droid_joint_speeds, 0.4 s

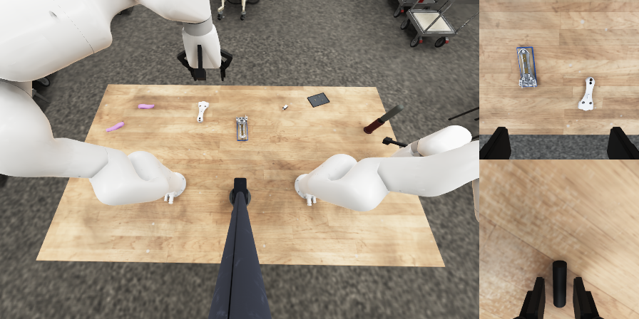R joints 42 -27 -117 136 -40 38 -80, 181 -735 38, 0 0 -100, 58 -81 0, 28. L joints 54 -19 -16 113 -5 86 -141, 374 115 366, 0 0 -100, 0 100 0, 89. Camera -104 1 782, 36 1 -93, 1 -100 0

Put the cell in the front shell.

[0.10, -0.06, -0.11, -0.01, -0.10, -0.04, 0.08, 0.68, 0.00, 0.00, 0.00, 0.00, 0.00, 0.00, 0.00, 0.00]
